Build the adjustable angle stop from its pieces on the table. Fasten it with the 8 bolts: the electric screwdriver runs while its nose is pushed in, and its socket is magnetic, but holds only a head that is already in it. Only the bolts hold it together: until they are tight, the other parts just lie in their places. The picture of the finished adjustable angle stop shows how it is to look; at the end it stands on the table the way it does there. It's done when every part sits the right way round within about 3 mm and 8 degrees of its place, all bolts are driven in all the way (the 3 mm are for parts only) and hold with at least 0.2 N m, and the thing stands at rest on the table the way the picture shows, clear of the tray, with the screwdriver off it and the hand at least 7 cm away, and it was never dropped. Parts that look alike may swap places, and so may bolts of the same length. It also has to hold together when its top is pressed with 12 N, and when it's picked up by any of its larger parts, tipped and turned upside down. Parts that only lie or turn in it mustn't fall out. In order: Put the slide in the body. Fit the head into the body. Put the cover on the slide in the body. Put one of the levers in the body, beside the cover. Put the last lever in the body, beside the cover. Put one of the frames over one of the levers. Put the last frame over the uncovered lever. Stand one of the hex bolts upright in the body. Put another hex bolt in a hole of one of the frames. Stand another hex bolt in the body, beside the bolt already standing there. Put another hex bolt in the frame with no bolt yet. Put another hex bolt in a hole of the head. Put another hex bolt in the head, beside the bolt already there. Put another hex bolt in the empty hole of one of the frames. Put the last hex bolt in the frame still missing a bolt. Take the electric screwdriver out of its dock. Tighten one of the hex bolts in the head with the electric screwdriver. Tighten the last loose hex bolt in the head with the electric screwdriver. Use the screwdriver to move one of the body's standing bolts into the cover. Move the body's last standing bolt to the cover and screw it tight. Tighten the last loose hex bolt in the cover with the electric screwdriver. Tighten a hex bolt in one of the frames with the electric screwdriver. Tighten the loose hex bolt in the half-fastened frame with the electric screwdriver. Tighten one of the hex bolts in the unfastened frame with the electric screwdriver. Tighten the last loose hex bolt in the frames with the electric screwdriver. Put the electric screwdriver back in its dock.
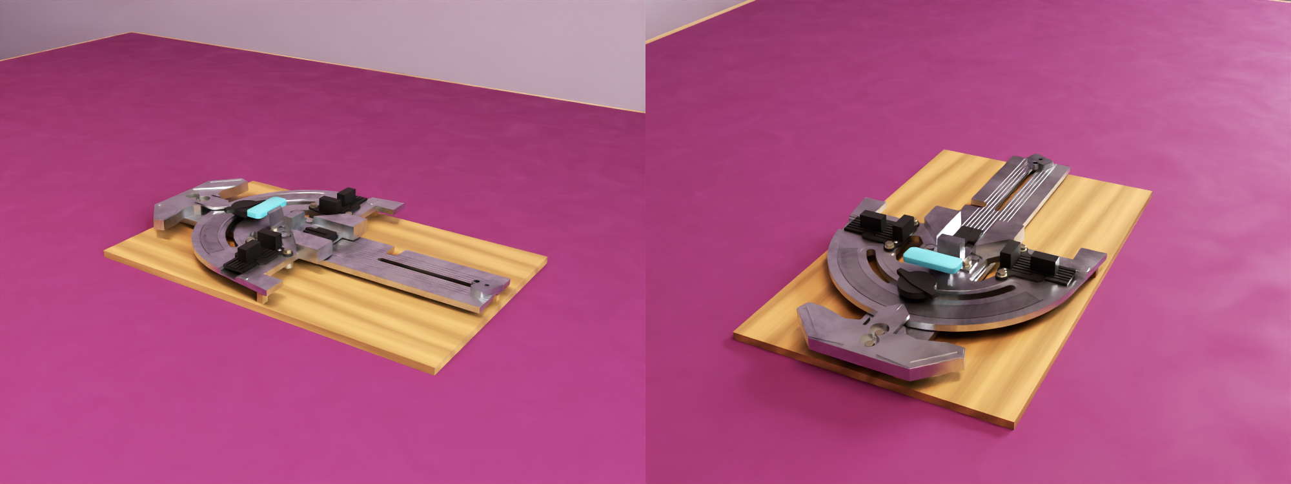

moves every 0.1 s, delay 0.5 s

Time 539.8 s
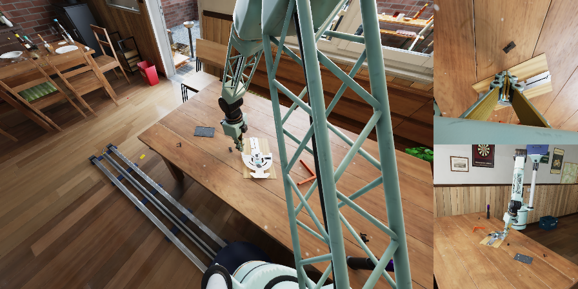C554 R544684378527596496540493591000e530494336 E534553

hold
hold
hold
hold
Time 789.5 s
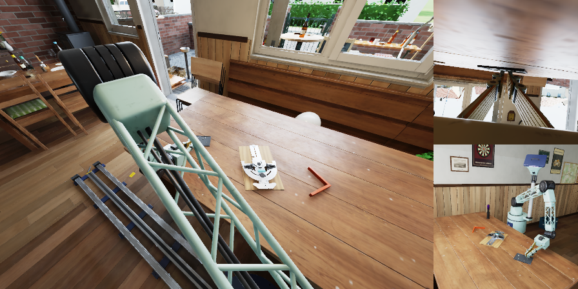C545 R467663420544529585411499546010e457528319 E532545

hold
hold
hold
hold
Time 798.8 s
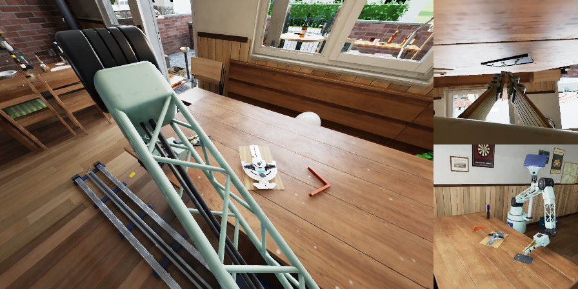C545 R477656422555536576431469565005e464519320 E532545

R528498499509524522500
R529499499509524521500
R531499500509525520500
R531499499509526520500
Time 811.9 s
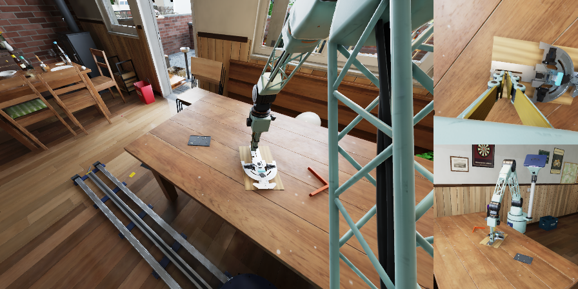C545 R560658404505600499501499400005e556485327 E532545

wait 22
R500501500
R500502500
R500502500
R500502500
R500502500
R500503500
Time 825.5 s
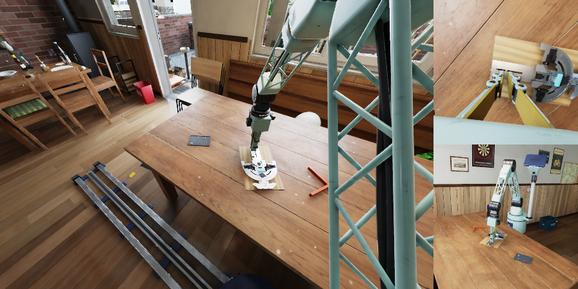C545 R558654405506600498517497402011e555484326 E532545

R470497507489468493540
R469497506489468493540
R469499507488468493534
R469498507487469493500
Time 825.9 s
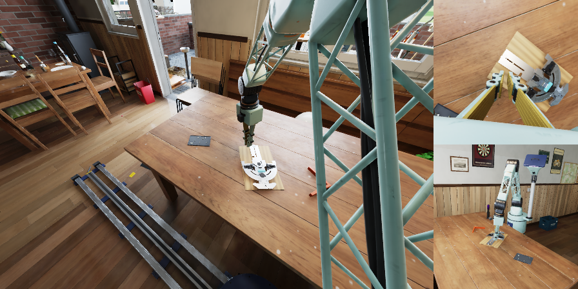C545 R548649407516598492556485418011e544486327 E532545

R469498507487470493500
R471499508486470492500
R471500508485470491500
R469501509485471491500
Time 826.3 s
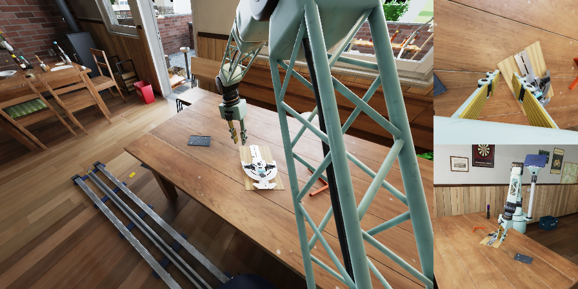C545 R533647410532594486586465464061e529493332 E532545

R467500508484471490500
R465502508483472489500
R465504507482473489500
R466505507481474488500
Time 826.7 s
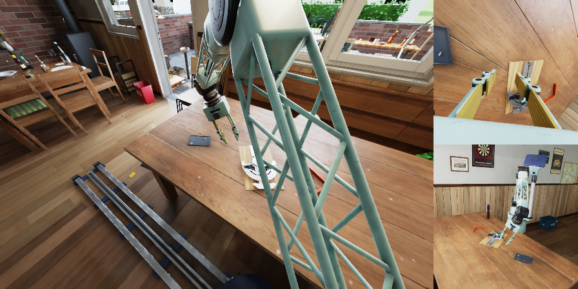C545 R521647413546587485589454507060e513503336 E532545

R466505507480474487500
R465507509480475486500
R465507510479477485500
R464509510478478484500
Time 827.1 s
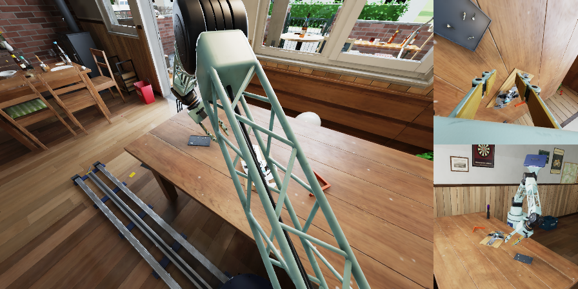C545 R507647416563576487569452554060e496517338 E532545

R465514509479481484500
R466518509480483485500
R469520507483486486500
R473519504487490488500
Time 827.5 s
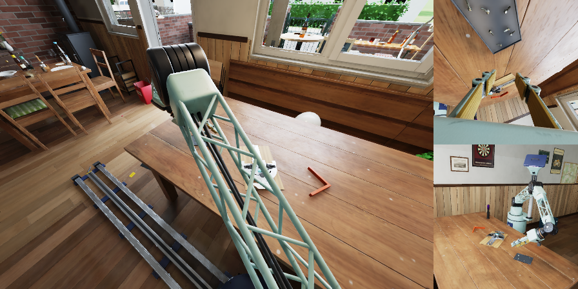C545 R489649420581558492531469590060e477537340 E532545

R481516502491493491500
R489513502495495494500
R495507501
hold
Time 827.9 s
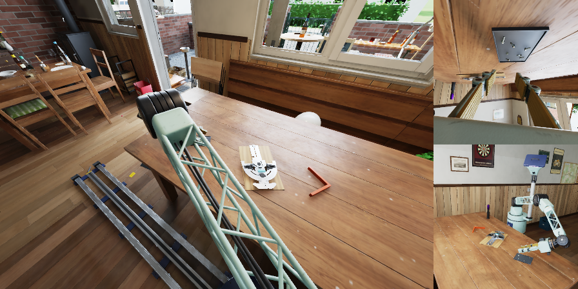C545 R476654423591542497508491599060e462565341 E532545

R500501500
R500500500500500500500
hold
hold
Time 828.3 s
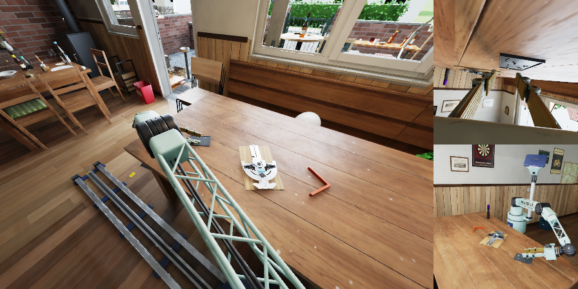C545 R470659424594535499501500600060e457580340 E532545

hold
hold
hold
hold
hold
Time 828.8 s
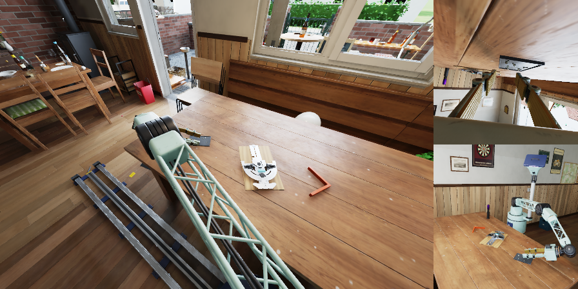C545 R470660424594534499501500600060e457581340 E532545

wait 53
R500500500500500500460
R500501500500499499460
R501502500500498499460
R501504501500497498469
R502506501500496498500
R502507500500495497500
R503504500500496497500
R501505500500497499500
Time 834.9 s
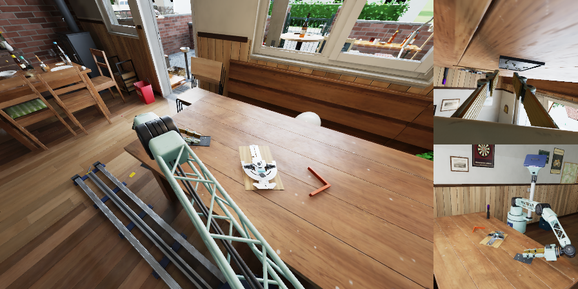C545 R470660424594533501499500600029e456580340 E532545

R501504501
R500503500
R500505500
R500504500
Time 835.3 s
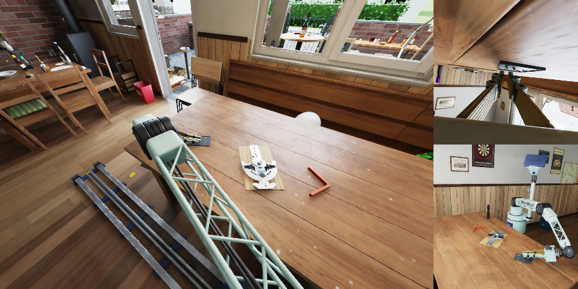C545 R471663424595529507493500600012e455579339 E532545

R500504500
hold
hold
hold
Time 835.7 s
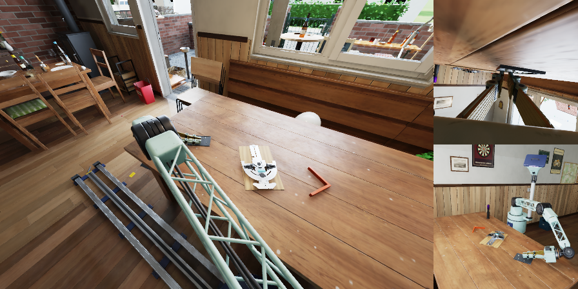C545 R471664424595529508492500600012e455580338 E532545

hold
hold
hold
hold
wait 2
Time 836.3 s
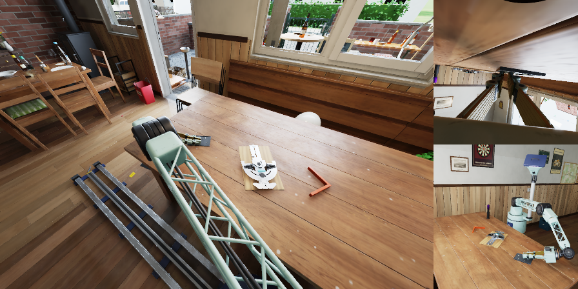C545 R471665424595529508492500600012e455580339 E532545

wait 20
R500502500500500501494
R500502500500500501494
R500501500500500501494
R500501501500500500493
hold
hold
hold
hold
hold
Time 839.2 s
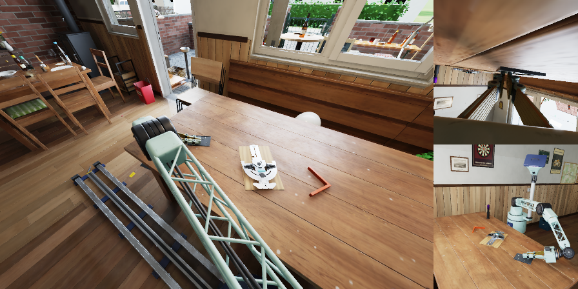C545 R471665424595529508492500600006e455580339 E532545

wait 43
R500496500
R501490499
R505484497494499503500
R513481494485497507500
R519481490479495511500
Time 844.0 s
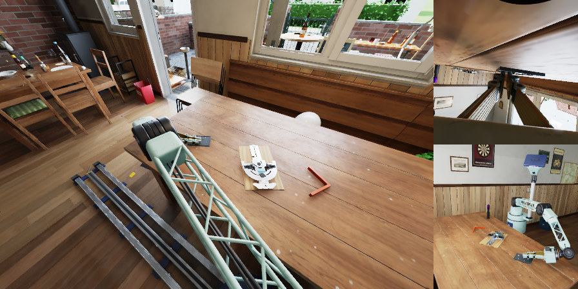C545 R471665424595529508492500600005e455581339 E532545

R523487486477495514500
R526491481476495516500
R531494480475495518500
R534494481475495520500
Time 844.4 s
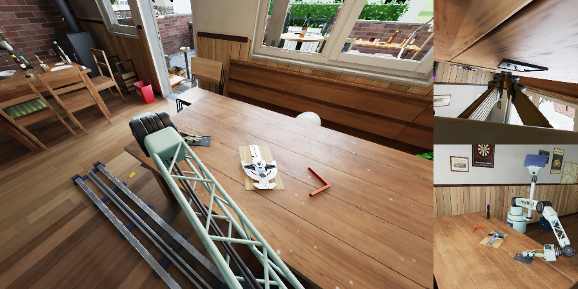C545 R474659423594532508489510599005e457569338 E532545

R537495481476495522500
R540494480479494523500
R543494479481493524500
R545494479482492525500
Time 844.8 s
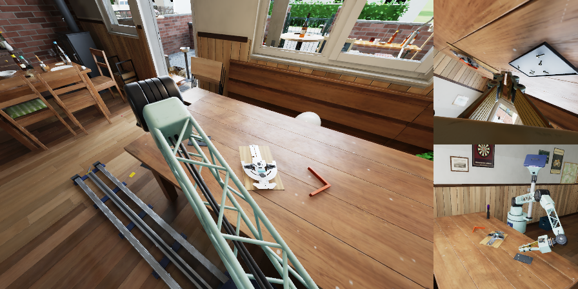C545 R486654416586551504473539588005e468541336 E532545

R547495477484492527500
R548495475488492527500
R548495474492492526500
R546494474496492525500
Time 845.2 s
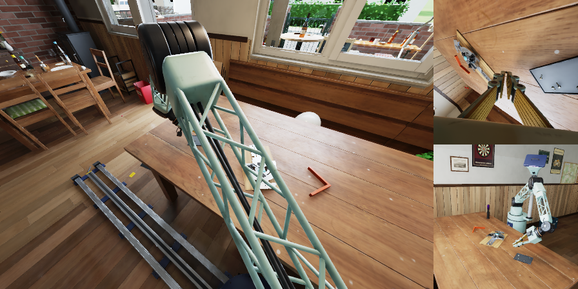C545 R506652406565576492446553565005e489515334 E532545

R545494475499492523500
R545495475502493521500
R544497477504493517500
R539498480505494514500
